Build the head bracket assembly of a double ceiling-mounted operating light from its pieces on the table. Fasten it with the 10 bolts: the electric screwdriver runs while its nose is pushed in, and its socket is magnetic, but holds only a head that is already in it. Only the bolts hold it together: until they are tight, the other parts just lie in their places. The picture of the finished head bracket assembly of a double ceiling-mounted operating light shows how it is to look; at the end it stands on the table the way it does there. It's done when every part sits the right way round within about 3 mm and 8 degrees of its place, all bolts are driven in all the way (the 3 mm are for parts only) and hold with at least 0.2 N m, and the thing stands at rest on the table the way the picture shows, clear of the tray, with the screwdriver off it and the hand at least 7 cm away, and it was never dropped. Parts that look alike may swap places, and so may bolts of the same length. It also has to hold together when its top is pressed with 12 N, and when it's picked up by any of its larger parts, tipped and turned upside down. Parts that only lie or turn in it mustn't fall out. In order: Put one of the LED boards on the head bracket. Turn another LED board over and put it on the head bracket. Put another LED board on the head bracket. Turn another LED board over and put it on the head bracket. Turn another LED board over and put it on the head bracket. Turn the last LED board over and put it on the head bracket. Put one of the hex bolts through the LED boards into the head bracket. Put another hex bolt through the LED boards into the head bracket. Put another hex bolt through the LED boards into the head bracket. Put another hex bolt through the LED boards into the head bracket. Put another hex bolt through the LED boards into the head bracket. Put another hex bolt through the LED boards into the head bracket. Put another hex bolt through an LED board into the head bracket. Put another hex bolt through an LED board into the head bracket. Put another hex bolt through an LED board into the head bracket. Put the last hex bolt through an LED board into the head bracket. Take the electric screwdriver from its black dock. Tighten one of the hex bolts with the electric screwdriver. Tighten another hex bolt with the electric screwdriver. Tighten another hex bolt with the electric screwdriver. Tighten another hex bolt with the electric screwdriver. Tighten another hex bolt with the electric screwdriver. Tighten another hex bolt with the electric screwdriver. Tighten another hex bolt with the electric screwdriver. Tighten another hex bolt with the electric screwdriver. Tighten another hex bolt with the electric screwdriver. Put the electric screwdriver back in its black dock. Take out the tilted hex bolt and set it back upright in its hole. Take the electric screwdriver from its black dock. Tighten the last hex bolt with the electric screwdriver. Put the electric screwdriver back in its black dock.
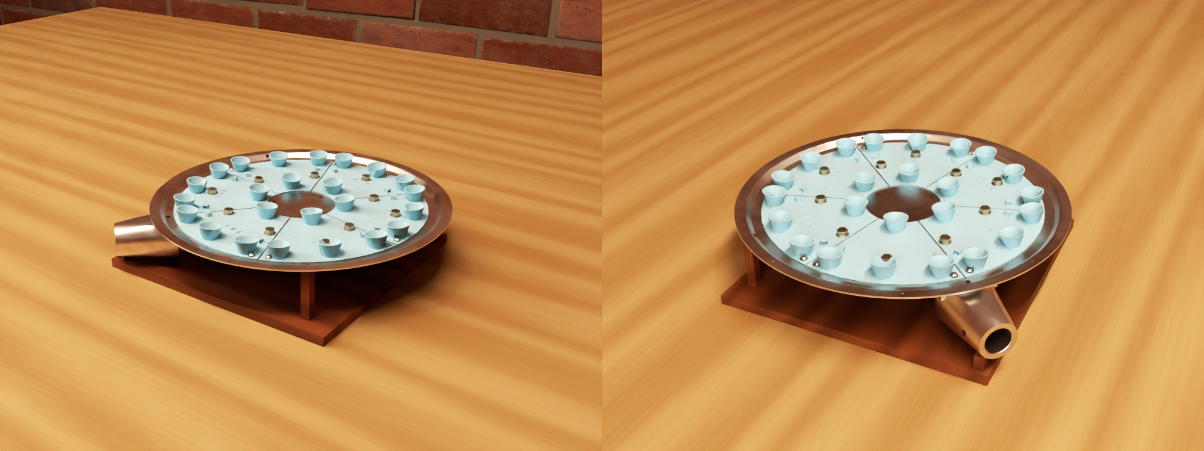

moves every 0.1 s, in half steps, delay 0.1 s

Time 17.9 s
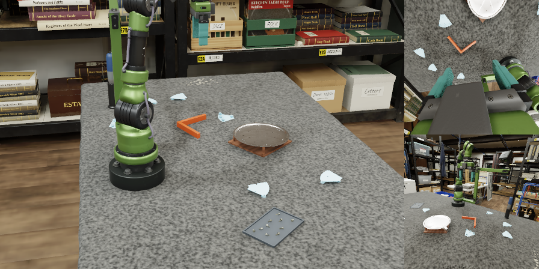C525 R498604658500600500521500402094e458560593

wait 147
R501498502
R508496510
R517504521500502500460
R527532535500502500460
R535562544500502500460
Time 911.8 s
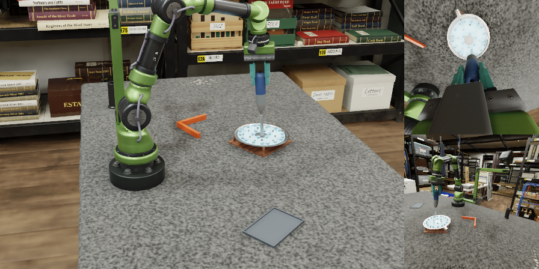C525 R549632632508600501599493486034e478565592

R517498500503500507500
hold
hold
hold
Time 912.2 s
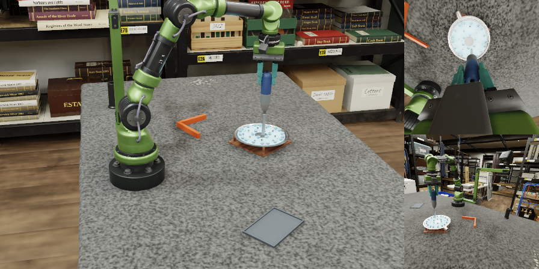C525 R553632632501600503599500486034e484568593

hold
hold
hold
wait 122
R490502497500500496500
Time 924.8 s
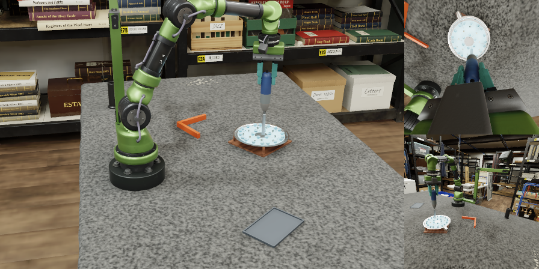C525 R552632632501600503599499486034e484568593

R477506496497500488500
R469506497497500482500
R468506500497500482500
R471506497496500484500
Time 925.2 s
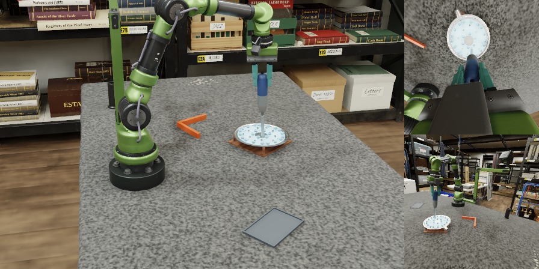C525 R548634632509600502599491486034e477564591

R473506498496500484500
R476506499497500486500
R478504498497500488500
R481502497498500490500
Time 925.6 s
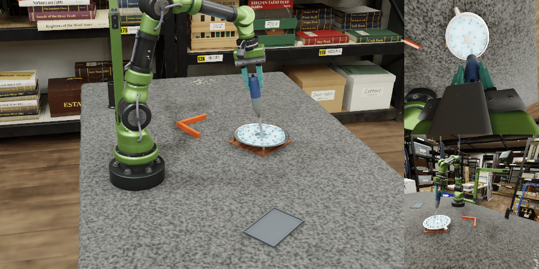C525 R542635631521598500597479486034e467561589

R485502500499500492500
R489502500500500494500
R493500498
hold
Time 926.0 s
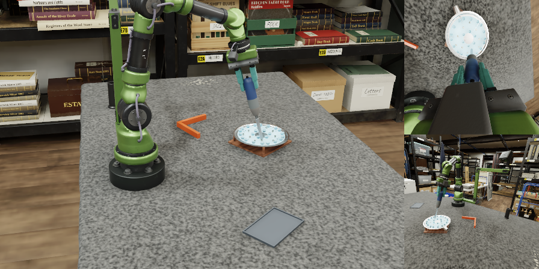C525 R539636631527596499595473487034e462560588

hold
R500498500
hold
hold
R500498500499500498500
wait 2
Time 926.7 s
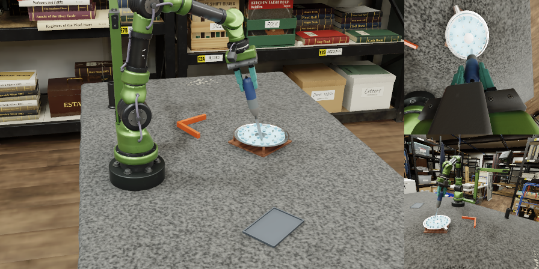C525 R539636631528596499595472487034e462560588

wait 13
R501498502500502500500
R501498504500504500500
hold
hold
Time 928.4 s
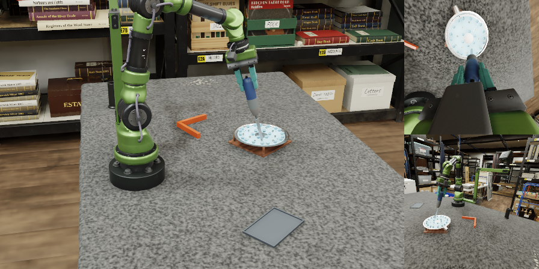C525 R539636631528596498595472485034e462560588

hold
hold
hold
hold
hold
hold
hold
hold
hold
hold
hold
hold
hold
hold
hold
hold
hold
hold
hold
R498498501
hold
R498498501
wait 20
R499498498500498500500
R501498497500496500500
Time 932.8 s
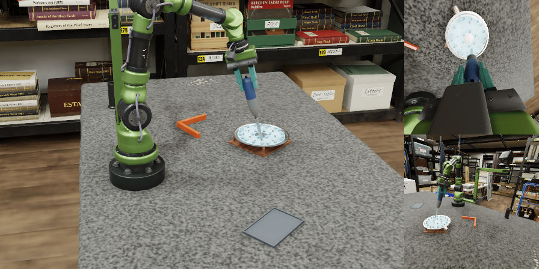C525 R539636632528596498595472485034e462560588

hold
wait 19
R500500500
R500502500
hold
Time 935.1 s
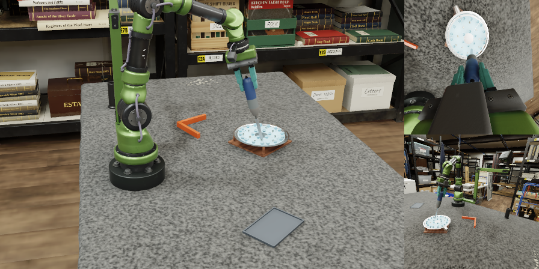C525 R539637631528596499595472487034e462560588

R500500500
R500500500
R500502500
hold
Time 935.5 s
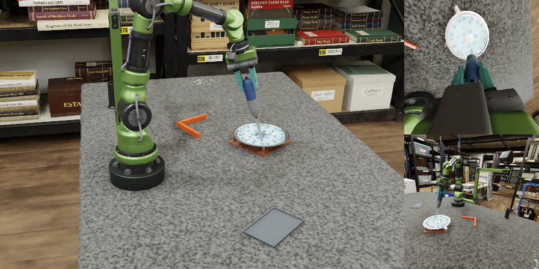C525 R539637631528596499595472487034e462560588

hold
hold
hold
hold
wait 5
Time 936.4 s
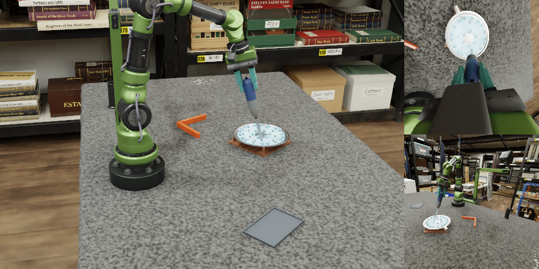C525 R539637631528596499595472487034e462560588

hold
hold
hold
hold
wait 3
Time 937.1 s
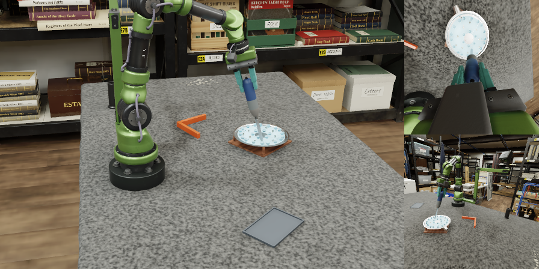C525 R539637631528596499595472487034e462560588

hold
hold
hold
hold
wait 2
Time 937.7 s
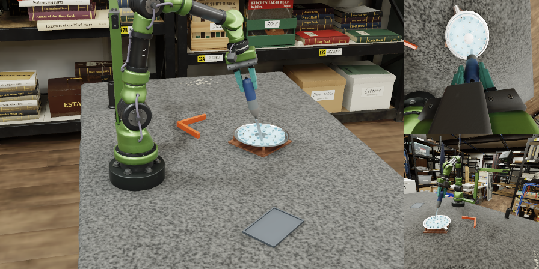C525 R539637631528596499595472487034e462560588

hold
hold
hold
hold
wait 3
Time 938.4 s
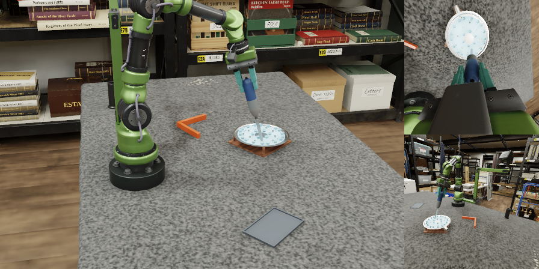C525 R539637631528596499595472487034e462560588

hold
hold
hold
hold
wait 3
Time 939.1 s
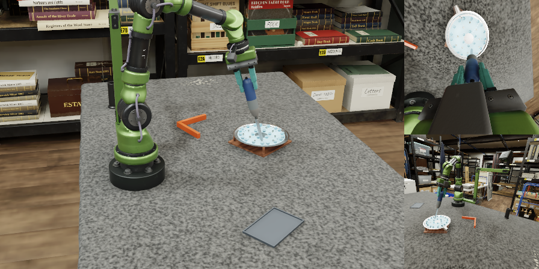C525 R539637631528596499595472487034e462560588

hold
hold
hold
hold
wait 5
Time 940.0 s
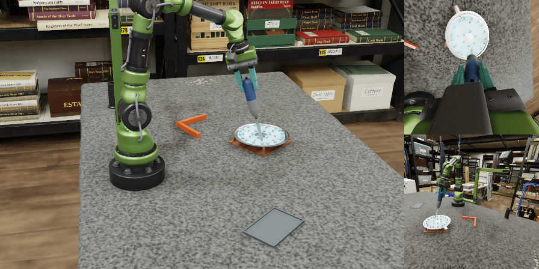C525 R539637631528596499595472487034e462560588

hold
hold
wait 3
R502500499
R506498498501500504500
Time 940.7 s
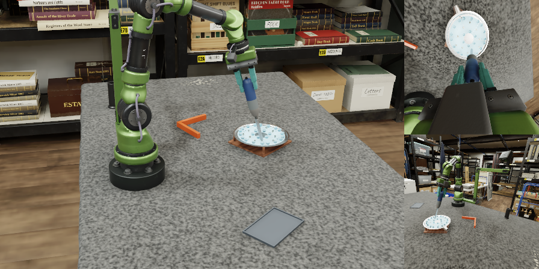C525 R539637631528596499595472487034e462560588

R514496497501500508500
R523496497501500513500
R529494497502500516500
R533494496503500518500
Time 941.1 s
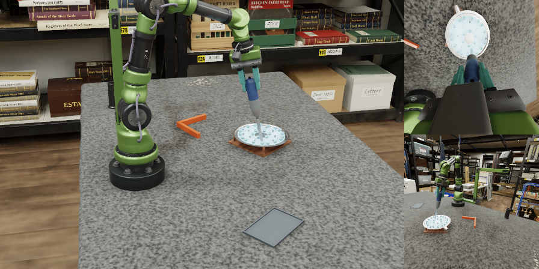C525 R542637631522598499597478487034e466561589

R533494496503500518500
R533494496505500517500
R528496495504500516500
R520498496502500510500
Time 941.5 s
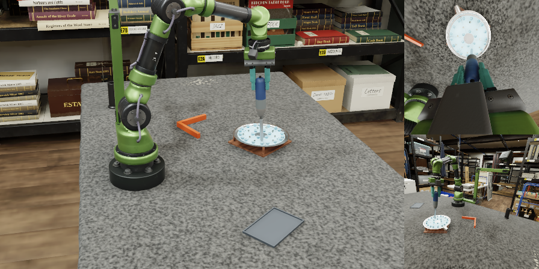C525 R549636630507600502599493486034e478565591

R514498499500500506500
hold
hold
hold
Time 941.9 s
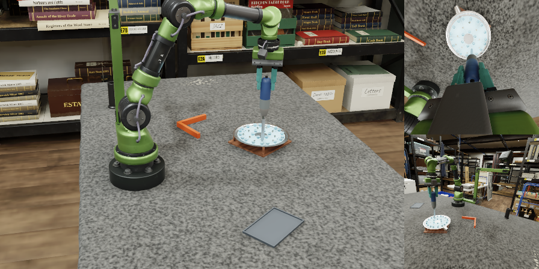C525 R552636629501600503599500486034e483567592

hold
hold
hold
hold
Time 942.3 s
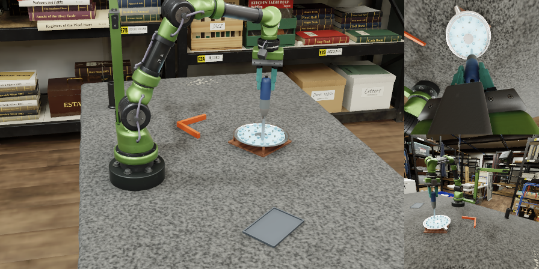C525 R552636629501600503599499486034e483567592

hold
hold
hold
hold
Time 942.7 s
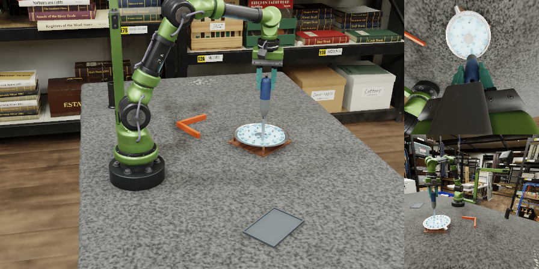C525 R552636629501600503599499486034e483567592

hold
hold
hold
hold
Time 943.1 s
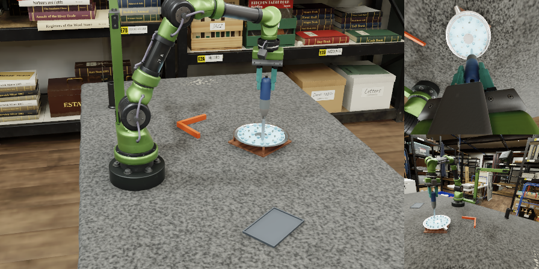C525 R552636629501600503599499486034e483567592

hold
hold
hold
hold
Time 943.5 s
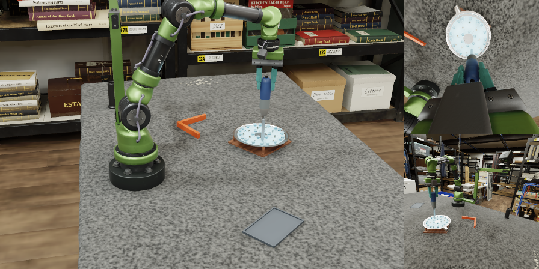C525 R552636629501600503599499486034e483567592

hold
hold
hold
hold
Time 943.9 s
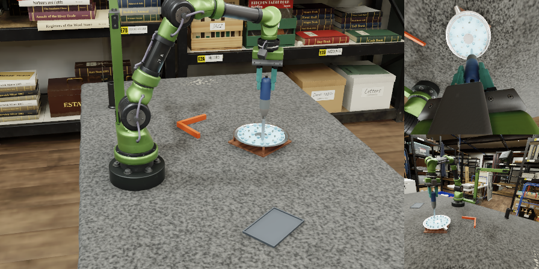C525 R552636629501600503599499486034e483567592

hold
hold
hold
hold
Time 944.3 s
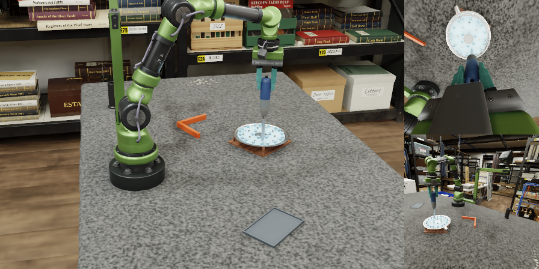C525 R552636629501600503599499486034e483567592

hold
hold
hold
hold
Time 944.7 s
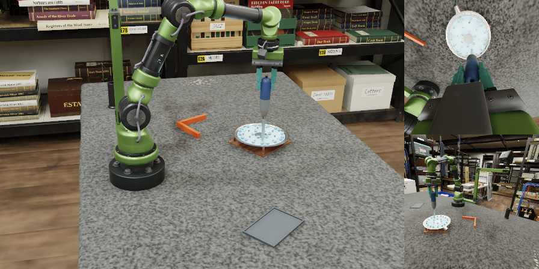C525 R552636629501600503599499486034e483567592

hold
hold
hold
hold
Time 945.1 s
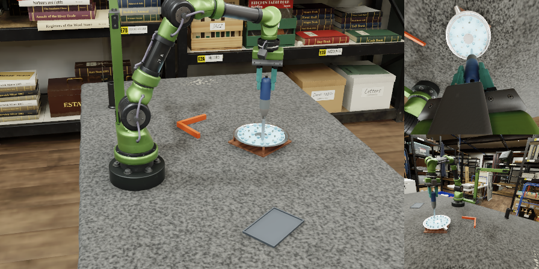C525 R552636629501600503599499486034e483567592

hold
hold
hold
hold
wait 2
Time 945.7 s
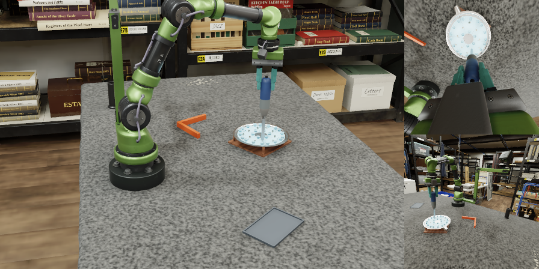C525 R552636629501600503599499486034e483567592

hold
hold
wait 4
R497498499502500499500
R497498497
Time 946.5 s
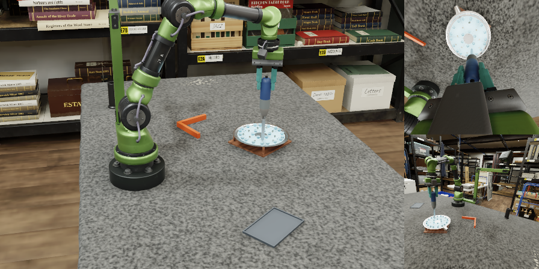C525 R552636629501600503599499486034e483567592

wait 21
R500500500
R500502500
R500506500
R500510500
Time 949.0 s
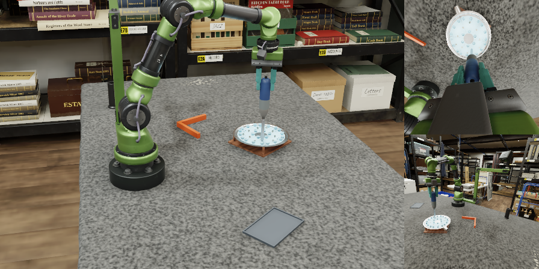C525 R551636629501600504599499486034e482567592

R500512500
R500512500
R500512500
R500512500
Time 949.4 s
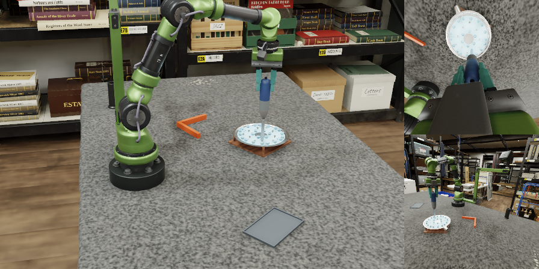C525 R551637629501600504599499486034e482567592

R500512500
hold
hold
R500512500
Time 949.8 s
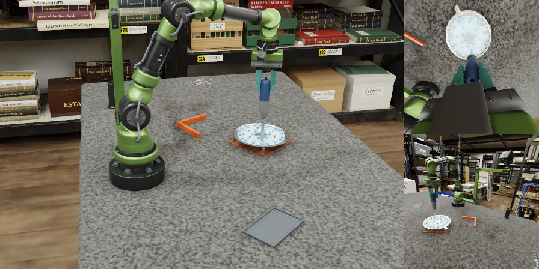C525 R551637629501600503599499486034e482567592

hold
R500512500
hold
hold
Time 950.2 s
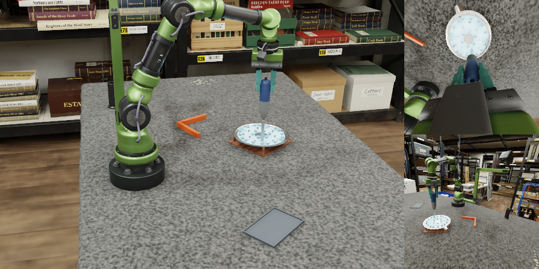C525 R551637629501600503599499486034e483567592

R499512498
hold
hold
hold
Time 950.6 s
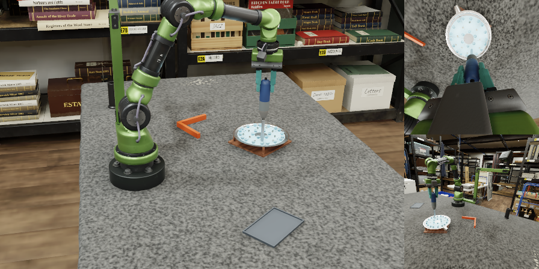C525 R551637629501600504599499486034e482567592

hold
hold
R500510500
hold
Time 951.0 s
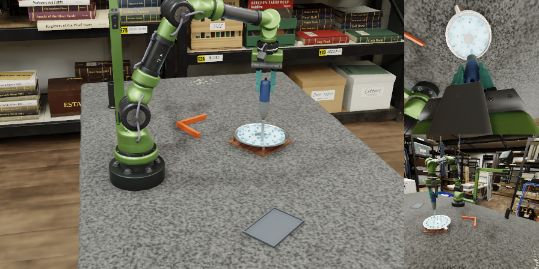C525 R551637629501600504599499486034e482567592

hold
hold
hold
hold
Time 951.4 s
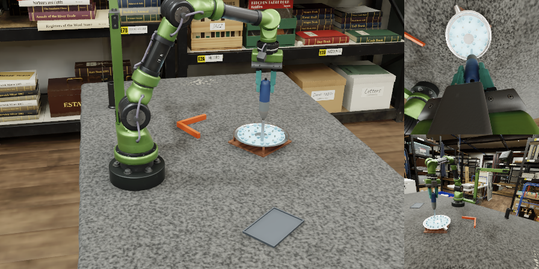C525 R551638629501600504599499486034e482567592

hold
hold
hold
hold
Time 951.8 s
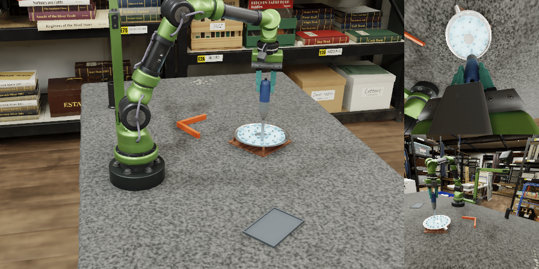C525 R551638629501600504599499487034e482567592

R500506500
R500502500
R500500500
R500500500
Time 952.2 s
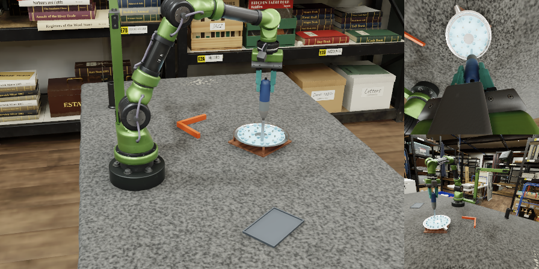C525 R551637629501600504599499486034e482567592

R500500500
hold
hold
hold
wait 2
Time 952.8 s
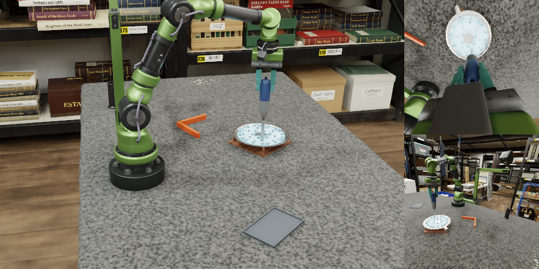C525 R551637629501600504599499486034e482567592

hold
hold
hold
hold
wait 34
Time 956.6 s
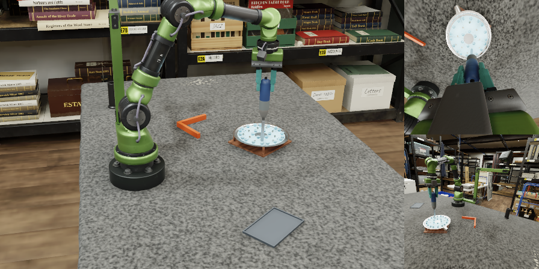C525 R551637629501600504599499486034e482567592

hold
hold
R496502500501500497500
R487502501501500491500
R477502503499500486500
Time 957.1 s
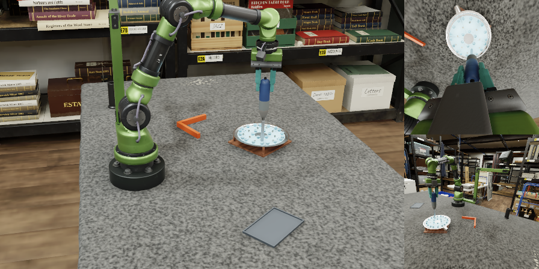C525 R551637629503600504599498486034e482566591

R473502502500500483500
R470504501501500480500
R468504502499502481500
R468506502499500481500
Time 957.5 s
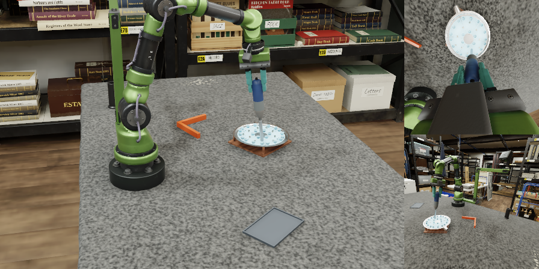C525 R544637629517599503598484486034e471562589

R470508501499500481500
R468508502499500481500
R468510502499500481500
R470512501499500481500
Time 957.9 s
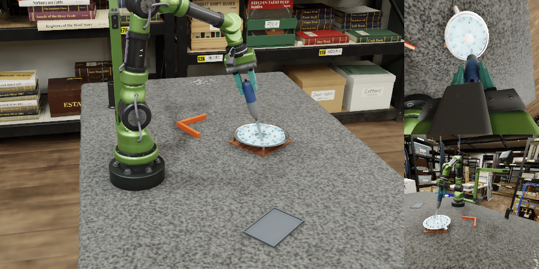C525 R537639630532595503594469486034e459560587

R473512502499500481500
R475512501500500483500
R479510502499498487500
R486504501499498492500
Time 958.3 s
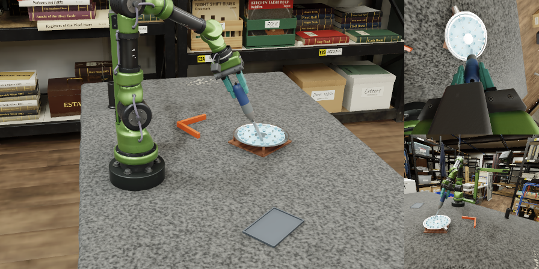C525 R531641630545589502588455486034e450559584

R492496501
R499486503501500502500
R504474505500500506500
R512468508500502515500
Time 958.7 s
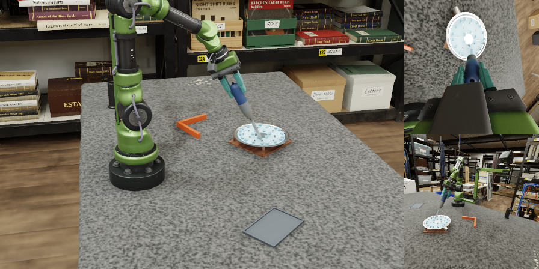C525 R530640630546589502588455487034e448559583

R521468515501502525500
R528472521502500532500
R532476522502500532500
R532482522502500532500
